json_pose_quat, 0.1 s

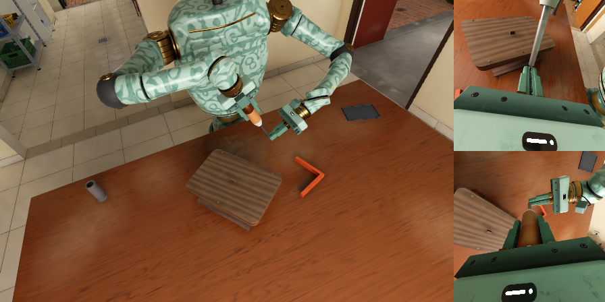R 421 -47 310, 0 42 -91, 0 91 42, 34. L 422 33 164, 0 -87 -50, -100 0 0, 2. Base. Camera 988 -295 840, -64 17 -75, 37 92 -11
{"right": {"position": [0.421, -0.047, 0.310], "rotation": [0.001, -0.001, -0.977, -0.214], "gripper": 0.034}, "left": {"position": [0.422, 0.033, 0.164], "rotation": [0.354, 0.613, -0.612, 0.353], "gripper": 0.002}, "base": [0.000, 0.000, 0.000]}

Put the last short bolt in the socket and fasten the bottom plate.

{"right": {"position": [0.421, -0.047, 0.311], "rotation": [0.000, -0.001, -0.977, -0.215], "gripper": 0.024}, "left": {"position": [0.423, 0.031, 0.165], "rotation": [0.354, 0.613, -0.612, 0.354], "gripper": 0.004}}
